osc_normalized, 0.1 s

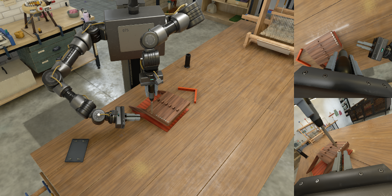R 540 -68 129, 2 98 -20, 96 -7 -26, 6. L 515 15 266, 0 0 -100, 0 -100 0, 35. Base. Camera 1377 -139 1008, -74 11 -66, 17 98 -3

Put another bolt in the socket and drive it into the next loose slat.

[0.001, -0.076, -0.014, -0.090, 0.217, -0.065, 0.85, -0.061, 0.029, -0.025, 0.000, 0.000, 0.000, 0.55, 0.000, 0.000, 0.000]
